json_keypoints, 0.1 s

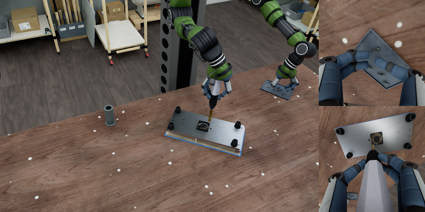R 523 -363 965, 1 1 -100, -86 -50 -1, 19, tips 0 -17 145, 12 20 146, -12 18 146. L 552 125 784, 12 17 -98, -57 -80 -21, 9, tips 0 14 129, 12 -13 131, -12 -12 131. Base. Camera 1071 -1044 1683, -59 44 -68, 59 81 2
{"right": {"points": [521.4, -363.9, 1084.7, 539.7, -353.5, 964.9, 506.3, -372.9, 964.4], "thumb": [0.0, -16.5, 144.6], "index": [11.5, 20.1, 145.8], "middle": [-11.5, 18.4, 145.7]}, "left": {"points": [537.5, 103.9, 901.5, 543.9, 113.0, 781.1, 560.4, 136.2, 787.3], "thumb": [0.0, 13.8, 129.1], "index": [11.5, -12.5, 130.5], "middle": [-11.5, -12.3, 130.6]}, "base": [0.0, 0.0, 0.000]}

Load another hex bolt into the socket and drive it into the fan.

{"right": {"points": [522.2, -363.1, 1081.7, 534.1, -356.5, 961.9, 513.5, -368.5, 961.6], "thumb": [0.0, 11.4, 130.5], "index": [11.5, -4.7, 134.9], "middle": [-11.5, -5.2, 135.7]}, "left": {"points": [537.3, 104.0, 901.6, 543.7, 113.2, 781.3, 560.2, 136.2, 787.4], "thumb": [0.0, 13.4, 129.1], "index": [11.5, -12.2, 130.5], "middle": [-11.5, -11.6, 130.5]}, "base": [0.0, 0.2, 0.000]}
